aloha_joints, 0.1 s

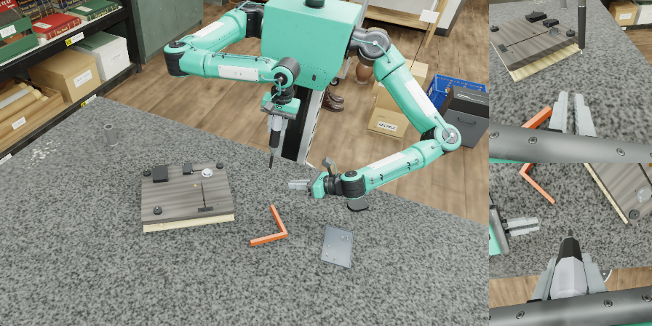R joints 88 13 -80 102 89 -100 85, 493 48 1056, 1 0 -100, 9 -100 0, 32. L joints 39 54 -61 101 123 -48 87, 521 146 867, 0 -90 -44, -97 11 -23, 9. Torso joints 653. Base. Camera 1359 272 1751, -67 -25 -69, -40 91 6
[0.688, 0.938, -1.070, 1.766, 2.140, -0.846, 1.524, 0.08, 1.533, 0.221, -1.393, 1.788, 1.560, -1.743, 1.477, 0.29, 0.653, 0.000, 0.000, 0.000]

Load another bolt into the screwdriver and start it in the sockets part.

[0.816, 0.949, -1.143, 1.719, 1.950, -0.934, 1.451, 0.09, 1.520, 0.321, -1.387, 1.824, 1.555, -1.744, 1.411, 0.20, 0.655, 0.000, 0.000, 0.000]
